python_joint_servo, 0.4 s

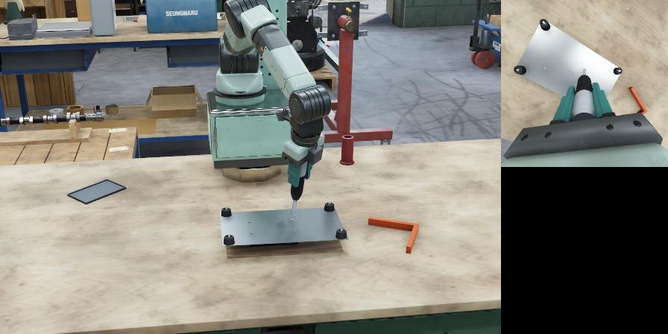R joints 3 56 23 74 -17 76 -18, 507 68 189, -37 -4 -93, -60 77 21, 31. Camera 2013 -197 838, -92 9 -38, 10 99 -2
arm.servo_j([0.048, 0.982, 0.410, 1.283, -0.297, 1.318, -0.313])
arm.gripper.move(0.031)

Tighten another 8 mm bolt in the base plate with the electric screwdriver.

arm.servo_j([0.043, 0.984, 0.409, 1.279, -0.297, 1.326, -0.309])
arm.gripper.move(0.000)
